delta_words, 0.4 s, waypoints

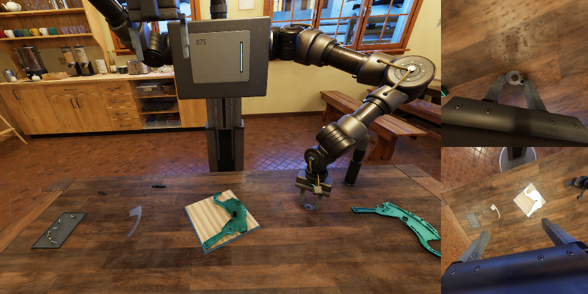R -150 33 556, 0 100 0, 100 0 -5, 110. L 304 559 537, -1 100 -1, -84 0 55, 43. Base. Camera 572, -2 49 87, 100 5 0

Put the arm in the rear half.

R left 11 down 73 near 5 tipaway 2 cw 25 tipleft 1 L left 11 up 63 near 2 tipnear 1 ccw 2 close 10 B500500500
